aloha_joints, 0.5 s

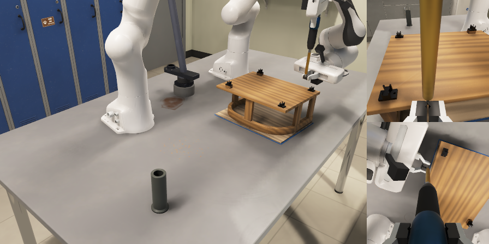R joints 32 22 20 85 -8 75 43, 506 138 372, 2 -1 -100, 18 -98 1, 34. L joints -2 26 5 127 73 84 27, 511 149 164, -26 -95 -19, -97 26 0, 2. Camera 939 -1093 620, -58 67 -47, 76 65 0
[-0.037, 0.452, 0.081, 2.213, 1.266, 1.474, 0.479, 0.02, 0.560, 0.375, 0.349, 1.482, -0.144, 1.302, 0.743, 0.43]

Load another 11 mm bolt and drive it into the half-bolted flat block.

[-0.037, 0.450, 0.082, 2.213, 1.267, 1.476, 0.480, 0.00, 0.555, 0.375, 0.349, 1.501, -0.139, 1.282, 0.738, 0.00]
